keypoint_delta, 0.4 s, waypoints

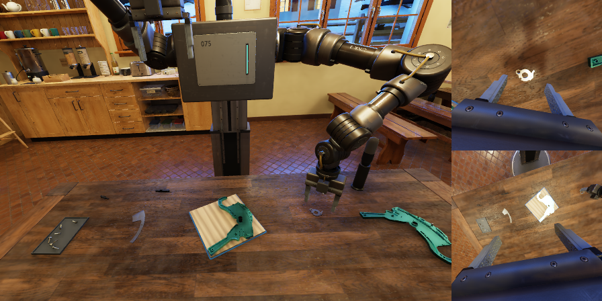R -150 30 557, 0 100 0, 100 0 -4, 110. L 304 519 524, -1 100 -1, 82 0 -57, 77. Base. Camera 572, -2 49 87, 100 5 0

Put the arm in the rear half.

R500500500499500502499500498 L500504501459500468538500533 B500500499
